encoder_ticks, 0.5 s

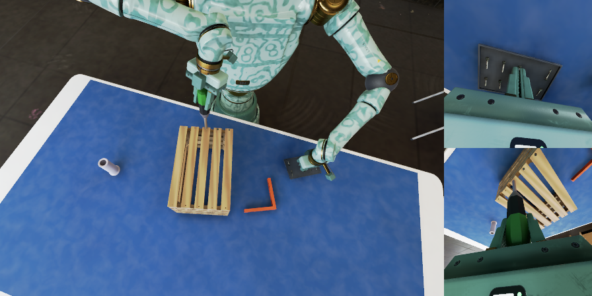R joints 136 31 -114 130 130 -94 154, 374 -144 361, 24 -17 -95, 58 82 0, 34. L joints 64 47 -91 86 -133 76 37, 459 295 16, 0 0 -100, 26 -96 0, 2. Torso joints 359. Base. Camera 766 -79 910, -40 0 -92, -4 100 2
3592,2402,753,3524,3525,976,3802,34,2777,2588,1014,3027,538,2918,2472,2,359,0,0,2048

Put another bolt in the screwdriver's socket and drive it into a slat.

3587,2404,750,3527,3515,980,3805,24,2819,2629,1002,3118,507,2937,2434,0,359,0,0,2048
